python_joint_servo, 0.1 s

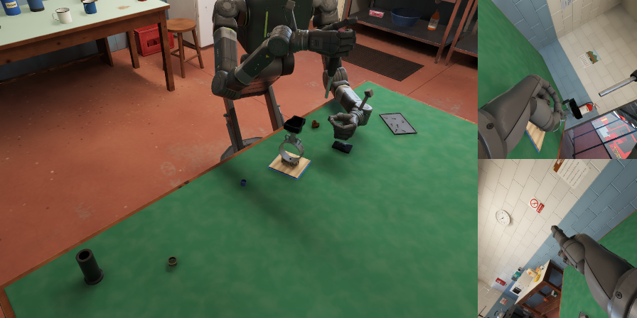R joints 59 15 -24 99 65 -44 76, 570 18 452, -2 100 7, 99 1 10, 0, tips 65 95 80, 22 50 78, 5 46 75, -12 45 74, -29 50 76. L joints 33 3 -14 68 108 -46 6, 591 -23 150, -10 -97 22, -99 10 1, 0, tips 18 -40 106, 19 -53 108, 6 -44 68, -10 -41 61, -21 -40 55. Torso joints 248. Base. Camera 1455 -642 835, -73 24 -64, 32 95 0
right.servo_j([1.028, 0.266, -0.420, 1.726, 1.129, -0.764, 1.319])
right.gripper.move(0.000)
right.move_thumb(0.065, 0.095, 0.080)
right.move_index(0.022, 0.050, 0.078)
right.move_middle(0.005, 0.046, 0.075)
right.move_ring(-0.012, 0.045, 0.074)
right.move_little(-0.029, 0.050, 0.076)
left.servo_j([0.582, 0.050, -0.252, 1.184, 1.887, -0.800, 0.102])
left.gripper.move(0.000)
left.move_thumb(0.018, -0.040, 0.106)
left.move_index(0.019, -0.053, 0.108)
left.move_middle(0.006, -0.044, 0.068)
left.move_ring(-0.010, -0.041, 0.061)
left.move_little(-0.021, -0.040, 0.055)
torso.move(0.248)
base.move(0.000, 0.000, 0.000)

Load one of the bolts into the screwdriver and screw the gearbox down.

right.servo_j([0.970, 0.196, -0.442, 1.759, 0.801, -0.733, 1.483])
right.move_thumb(0.064, 0.096, 0.080)
right.move_index(0.022, 0.049, 0.075)
right.move_middle(0.005, 0.047, 0.073)
right.move_ring(-0.012, 0.045, 0.072)
right.move_little(-0.029, 0.051, 0.076)
left.move_thumb(0.018, -0.042, 0.104)
left.move_index(0.019, -0.051, 0.107)
